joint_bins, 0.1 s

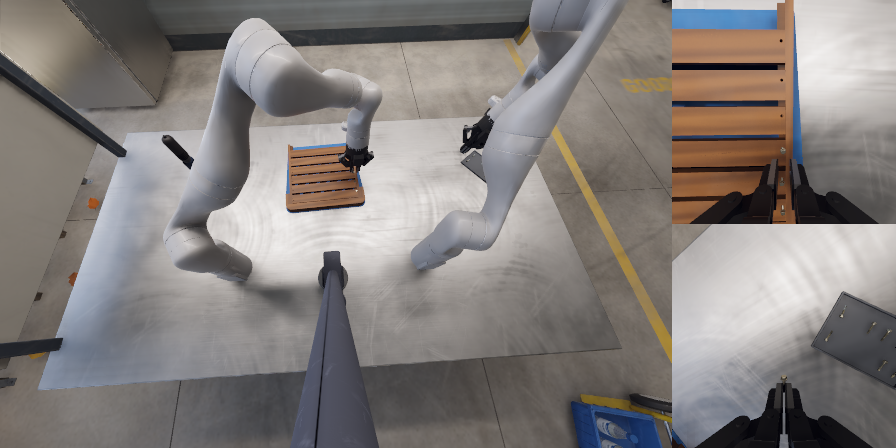R joints -12 37 35 101 -34 59 36, 446 -534 111, 2 19 -98, -46 -87 -18, 2. L joints 58 46 13 82 -13 52 -44, 405 -107 78, 0 -2 -100, 4 -100 2, 12. Camera -104 -3 800, 36 -2 -93, -6 -100 0

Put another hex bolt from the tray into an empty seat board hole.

127 122 121 133 129 129 144 0 123 116 123 137 123 122 135 36
